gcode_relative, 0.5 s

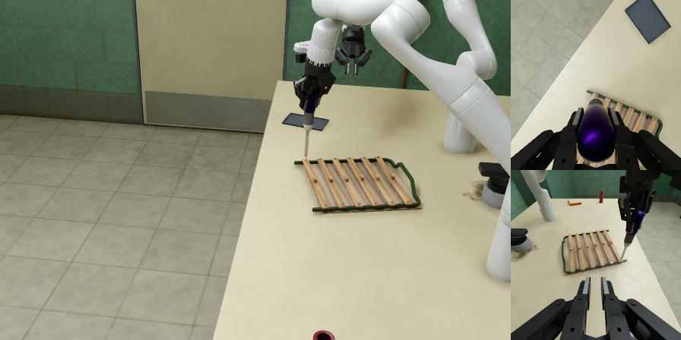R 437 -338 249, 0 83 -56, 100 0 0, 15. L 558 -118 217, 12 -18 -98, -80 -60 1, 36. Camera 543 1535 884, 9 -87 -48, -99 -12 3

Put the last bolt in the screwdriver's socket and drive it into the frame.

T1 G91 G1 X0.0 Y-0.1 Z0.0
T2 G91 G1 X0.2 Y-0.4 Z-2.9 A0.0 B0.0 C0.0 S0.0
